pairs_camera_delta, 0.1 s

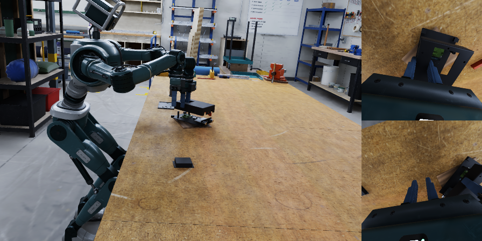R -32 -80 1491, -7 95 29, -2 -30 95, 22. L 21 -79 1645, -7 95 30, 61 -20 76, 28. Base. Camera 511, 6 -95 -30

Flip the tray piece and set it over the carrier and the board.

R: position x=+0 y=+0 z=+0 | L: position x=-1 y=+0 z=+1 rotation rx=+0.1 ry=+0.1 rz=-0.3 grip=-28 | base forward=+0 left=+0 turn_left=+0.0
